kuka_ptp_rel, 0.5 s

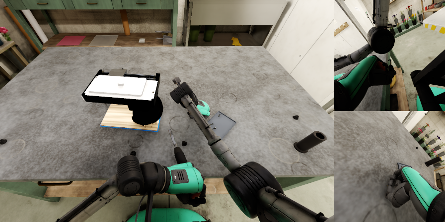R joints 35 -1 -27 76 -24 -107 93, 540 -147 -5, -1 4 -100, 26 -97 -4, 0, tips 18 40 106, 20 54 107, 7 45 64, -10 42 57, -21 41 52. L joints 4 28 -48 135 44 -63 -19, 206 -85 66, -13 -31 -94, -21 94 -28, 0, tips 36 -64 103, 20 -36 70, 5 -35 69, -9 -32 63, -22 -32 59. Torso joints 243. Base. Camera 136 -1 530, 64 -1 -77, -1 -100 0

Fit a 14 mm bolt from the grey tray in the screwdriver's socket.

R: PTP_REL {A1 0.03, A2 0.84, A3 -0.35, A4 3.15, A5 0.45, A6 -1.23, A7 -3.02}
R: SET_thumb({thumb_x -0.1, thumb_y -2.0, thumb_z 0.8})
R: SET_index({index_x -0.9, index_y 2.3, index_z 0.2})
R: SET_middle({middle_x 0.0, middle_y -1.0, middle_z 5.1})
R: SET_ring({ring_x 0.4, ring_y -1.5, ring_z 2.7})
R: SET_little({little_x -0.6, little_y -1.2, little_z 2.1})
L: PTP_REL {A1 -0.04, A2 0.03, A3 -0.01, A4 0.05, A5 -0.04, A6 0.02, A7 0.00}
